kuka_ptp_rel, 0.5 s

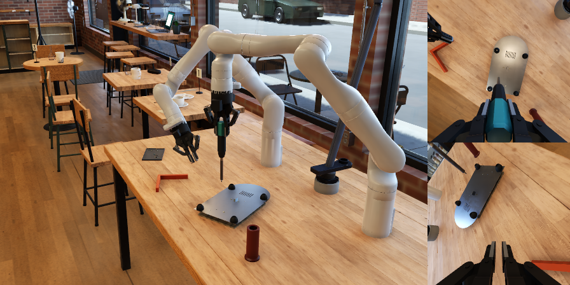R joints -23 43 -5 96 -30 69 91, 467 -310 879, -17 61 -77, 76 -42 -50, 10. L joints 28 40 -38 54 23 93 84, 463 -55 1077, -1 0 -100, -62 78 1, 27. Camera 1146 1254 1576, -42 -84 -35, -90 44 0

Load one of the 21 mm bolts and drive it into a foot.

R: PTP_REL {A1 1.73, A2 2.32, A3 11.88, A4 -10.99, A5 5.04, A6 7.40, A7 -24.53}
R: GRIP(9.5)
L: PTP_REL {A1 -7.33, A2 1.55, A3 -1.35, A4 6.26, A5 1.64, A6 -6.56, A7 3.76}
L: GRIP(17.5)
